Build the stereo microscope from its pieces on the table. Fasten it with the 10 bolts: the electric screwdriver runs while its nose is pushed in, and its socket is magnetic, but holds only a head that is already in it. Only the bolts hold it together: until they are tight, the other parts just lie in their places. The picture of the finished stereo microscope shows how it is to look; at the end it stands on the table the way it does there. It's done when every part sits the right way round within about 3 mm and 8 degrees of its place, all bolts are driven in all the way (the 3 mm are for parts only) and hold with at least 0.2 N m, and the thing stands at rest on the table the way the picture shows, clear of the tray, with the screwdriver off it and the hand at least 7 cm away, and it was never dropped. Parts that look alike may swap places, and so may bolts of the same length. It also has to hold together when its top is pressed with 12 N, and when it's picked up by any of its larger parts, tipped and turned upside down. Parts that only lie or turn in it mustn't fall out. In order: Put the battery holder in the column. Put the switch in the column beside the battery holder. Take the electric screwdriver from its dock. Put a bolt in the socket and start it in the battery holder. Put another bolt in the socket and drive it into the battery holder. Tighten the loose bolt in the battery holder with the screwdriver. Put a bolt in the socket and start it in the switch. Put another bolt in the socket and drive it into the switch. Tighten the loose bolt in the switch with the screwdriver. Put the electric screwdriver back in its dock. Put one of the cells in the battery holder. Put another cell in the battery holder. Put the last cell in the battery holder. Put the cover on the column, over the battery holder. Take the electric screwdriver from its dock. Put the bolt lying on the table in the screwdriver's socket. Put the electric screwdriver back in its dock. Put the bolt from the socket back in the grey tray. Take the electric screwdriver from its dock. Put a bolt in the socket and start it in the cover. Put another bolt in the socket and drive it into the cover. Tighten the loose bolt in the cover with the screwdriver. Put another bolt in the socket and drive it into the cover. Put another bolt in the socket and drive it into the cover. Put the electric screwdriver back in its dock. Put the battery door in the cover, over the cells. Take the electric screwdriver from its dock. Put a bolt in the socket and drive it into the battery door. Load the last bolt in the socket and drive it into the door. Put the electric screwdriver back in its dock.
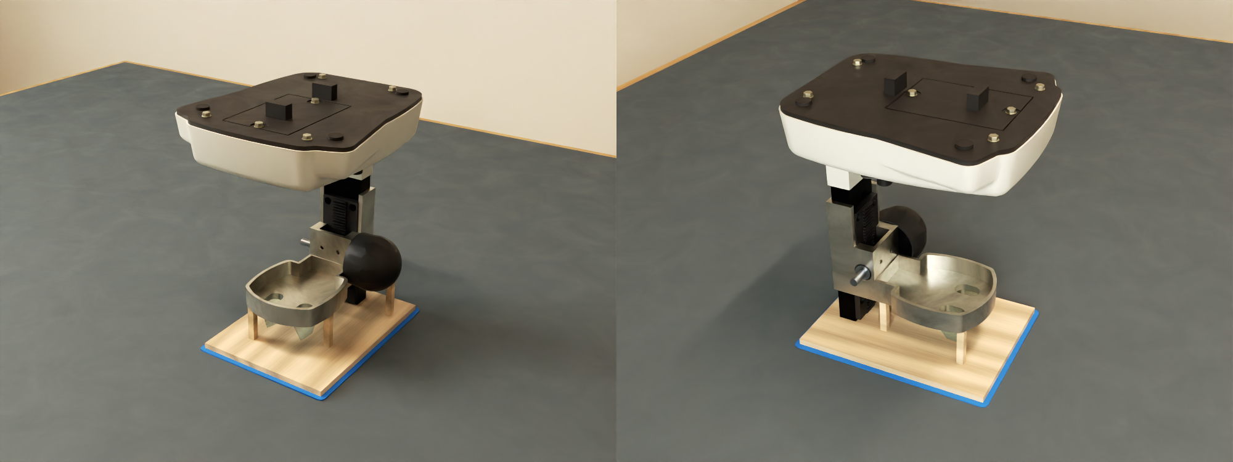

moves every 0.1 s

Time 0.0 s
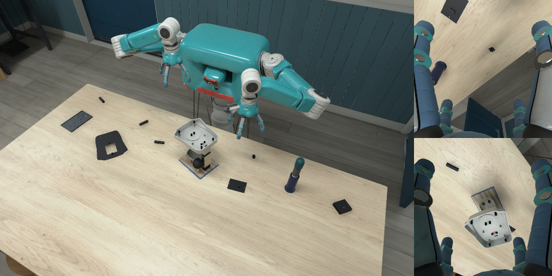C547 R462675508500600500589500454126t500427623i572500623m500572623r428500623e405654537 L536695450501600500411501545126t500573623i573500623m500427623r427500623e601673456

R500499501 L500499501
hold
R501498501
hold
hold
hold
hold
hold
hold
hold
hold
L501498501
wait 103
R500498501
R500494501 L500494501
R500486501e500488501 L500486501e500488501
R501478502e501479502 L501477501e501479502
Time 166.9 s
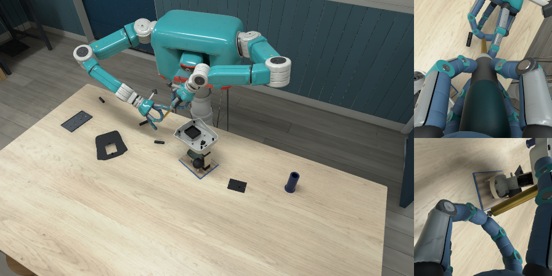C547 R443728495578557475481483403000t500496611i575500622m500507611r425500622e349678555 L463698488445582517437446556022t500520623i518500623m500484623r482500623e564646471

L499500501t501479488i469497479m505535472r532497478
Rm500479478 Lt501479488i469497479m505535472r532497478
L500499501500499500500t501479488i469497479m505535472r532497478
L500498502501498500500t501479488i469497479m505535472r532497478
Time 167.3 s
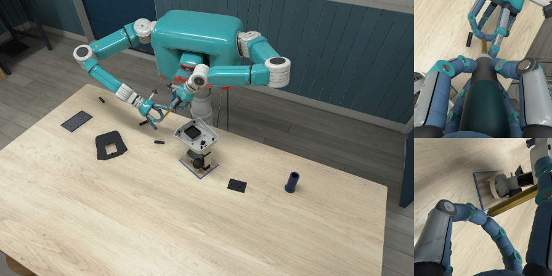C547 R443728495578557475481483403000t500496611i575500622m500507611r425500622e349678555 L462698488445582517436446555022t500520623i518500623m500484623r482500623e563646471

L501498503505491498500t501479488i469497479m505535472r532497478
R501497501 L501498503514477495500t501479488i469497479m505535472r532497478
L501498503521466493500t501479488i469497479m505535472r532497478
L500498503524462493500t501479488i469497479m505535472r532497478
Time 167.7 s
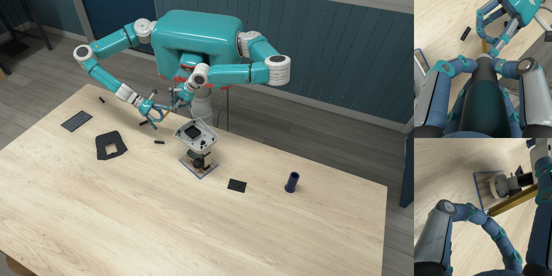C547 R443728495578557475481483403000t500496611i575500622m500507611r425500622e349678555 L462698489445582516419443515022t500520623i518500623m500484623r482500623e563645471

L500499503526461493500t501479488i469497479m505535472r532497478e498489502
L500499503526460492500t501479488i469497479m505535472r532497478
L499498503525462492500t501479488i468497479m505535472r532497478
L499498503523465493500t501479488i468497479m505535472r532497478
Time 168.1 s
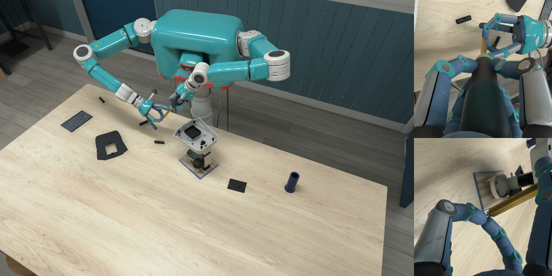C547 R443728495578557475481483403000t500496611i575500622m500507611r425500622e349678555 L462699489445582515422456455022t500520623i518500623m500484623r482500623e562640472

L499498502517473495500t501479488i469497479m505535472r532497478
Rt500512489 L499498502508487498500t501479488i469497479m505535472r532497478
L499499501502497500500t501479488i469497479m505535472r532497478
Lt501479488i469497479m505535472r532497478
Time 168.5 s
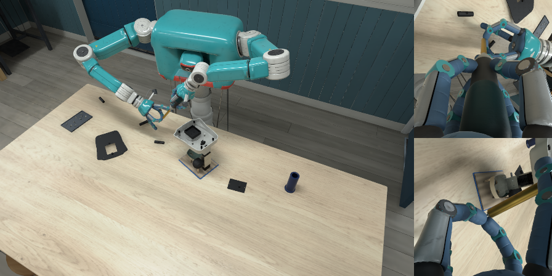C547 R443728495578557475481483403000t500496611i575500622m500507611r425500622e349678555 L462699490445582515434468432022t500520623i518500623m500484623r482500623e562639472

L500498501t501479488i469497479m505535472r532497478
Lt501479488i469497479m505535472r532497478
Lt501479488i469497479m505535472r532497478
Lt501479488i469497479m505535472r531497478
Lt501479488i469497479m505535472r531497478
Lt501479488i469497479m505535472r531497478
Lt501479488i469497479m505535472r531497478
Lt501479488i469497479m505535472r531497478
Lt501479488i469497479m505535472r531497478
Lt501479488i469497479m505535472r531497478
Lt501479488i469497479m505535472r531497478
Lt501479488i469497479m505535472r531497478
Lt501479488i469497479m505535472r531497478
Lt501479488i469497479m505535472r531497478
Lt501479488i469497479m505535472r531497478
Lt501479488i469497479m505535472r531497478
Lt501479488i469497479m505535472r531497478
Lt501479488i469497479m505535472r531497478
Lt501479488i469497479m505535472r531497478
Lt501479488i469497479m505535472r531497478
Lt501479488i469497479m505535472r531497479
Lt501479488i469497479m505535472r531497479
Lt501479488i469497479m505535472r531497479
Lt501479488i469497479m505535472r531497479
Lt501479488i469497479m505535472r531497479
Lt501479488i469497479m505535472r531497479
Rt500510492m500482483 Lt501479488i469497479m505535472r531497479
Rt500504497m500492494 Lt501479488i469497479m505535472r531497479
Rt500499500m500501500 Lt501479488i469497479m505535472r531497479
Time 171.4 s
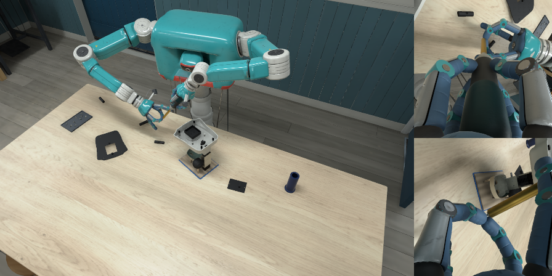C547 R443728495578557475481483403000t500496611i575500622m500507611r425500622e349678555 L462699490445582515434468432022t500520623i518500623m500484623r482500623e562639472

Rt500498500m500502500 Lt501479488i469497479m505535472r531497479
Rt500496500m500504500 Lt501479488i469497479m505535472r531497479
R500499501t500495500m500505500 Lt501479488i469497479m505535472r531497479
Rt500493500i509500495m500506500r491500495 Lt501479488i469497479m505535472r531497479
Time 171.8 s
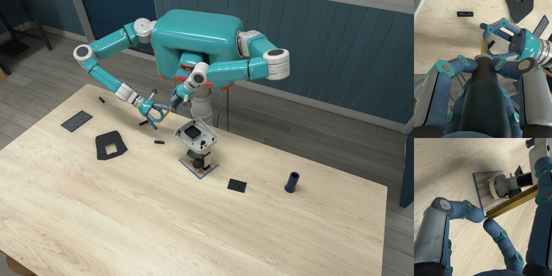C547 R443728495578557475481483403006t500492611i575500622m500511611r424500622e349678555 L462699490445582515434468432022t500520623i518500623m500484623r482500623e561639472

Ri513500493m500503500r486500492 Lt501479488i468497479m505535472r531497479
Ri514500492r484500490 Lt501479488i468497479m505535472r531497479
Ri511500492 Lt501479488i469497479m505535472r531497479
Ri507500494r492500493 Lt501479488i469497479m505535472r531497479
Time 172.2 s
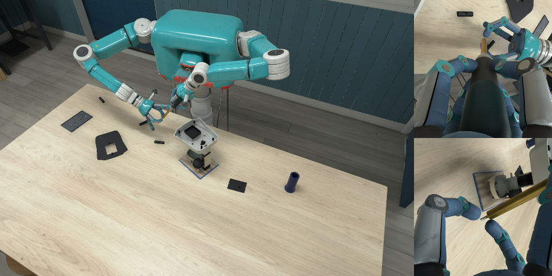C547 R443728495578557475481483403012t500487611i590500613m500513611r409500613e349678555 L462699490445582515434468432022t500520623i518500623m500484623r482500623e562639472

R499498501r495500495 L502496501t501479488i468497479m505535472r531497479
R498497502i504500497r496500497 L504493501t501479488i468497479m505535472r531497479
R493493504 L508486499t501479488i468497479m505535472r531497479
R486490506501501500500i503500497 L512480496498503499500t501479488i469497479m505535472r531497479
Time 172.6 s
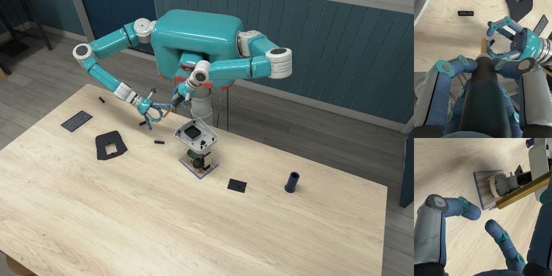C547 R441727496578557475481484403012t500487611i593500612m500513611r404500608e349677556 L465695489445582515434468432022t500520623i518500623m500484623r482500623e564638473

R475494507506504502500i503500497 L514472488491512496500t501479488i469497479m505535472r531497479
R464501508512508503500i503500497 L514466480483523492500t501479488i468497479m505535472r531497479
R456507510516511504500i503500497 L514463475479533489500t501479488i468497479m505535472r531497479
R453510513518513505500 L514464473478539487500t501479488i468497479m505535472r531497479
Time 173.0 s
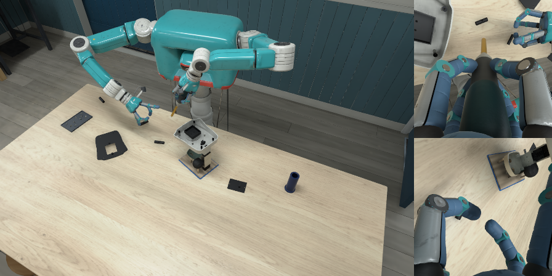C547 R424729499572566477469500405012t500487611i592500613m500513611r404500609e344672565 L471682480462592511410466471022t500520623i518500623m500484623r482500623e565633475

R451511513519515506500e492480521 L514473472479542485500t501479488i469497479m505535472r531497479
R450511513518515506500 L514483472482543484500t501479488i469497479m505535472r531497479
R449510513517516506500 L513491472486544484500t501479488i469497479m505535472r531497479
R448511514517517507500 L511495474489542484500t501479488i468497478m505535472r531497479
